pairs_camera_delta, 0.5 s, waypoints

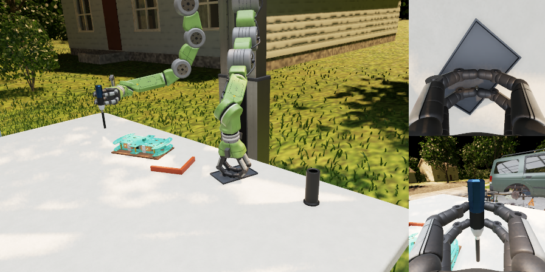R -469 -168 1543, -24 32 -92, -97 -4 24, 21, tips 19 -18 145, 18 19 144, -18 18 144, -18 -18 144. L 110 143 1229, 12 88 46, 89 10 -44, 0, tips 18 6 129, 18 -6 128, -18 -7 129, -18 8 128. Base. Camera 550, -5 -94 -33

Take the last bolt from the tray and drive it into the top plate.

R: position x=+0 y=+0 z=-1 grip=-15 thumb thumb_x=+0 thumb_y=+24 thumb_z=-12 index index_x=-1 index_y=-35 index_z=-21 middle middle_x=+0 middle_y=-35 middle_z=-20 ring ring_x=-1 ring_y=+36 ring_z=-20 | L: position x=-1 y=-9 z=-3 rotation rx=+0.6 ry=+0.0 rz=+0.0 thumb thumb_x=+0 thumb_y=-2 thumb_z=-1 index index_x=+0 index_y=+2 index_z=-1 middle middle_x=+0 middle_y=+3 middle_z=-1 ring ring_x=+0 ring_y=-4 ring_z=-1 | base forward=+0 left=+0 turn_left=+0.0
